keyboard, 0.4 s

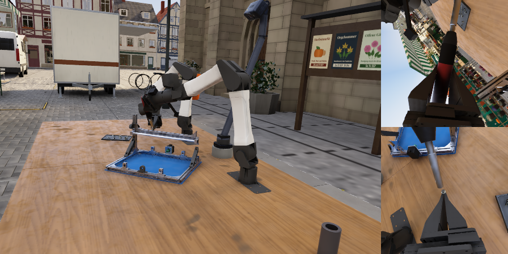R -181 328 1434, 7 72 -70, -99 11 1, 2. L -196 203 1321, -82 24 52, -28 63 -72, 31. Camera 408, 1 21 98, 100 -5 0

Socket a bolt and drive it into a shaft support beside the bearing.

R> d1 r4 s2 x2 L> x10
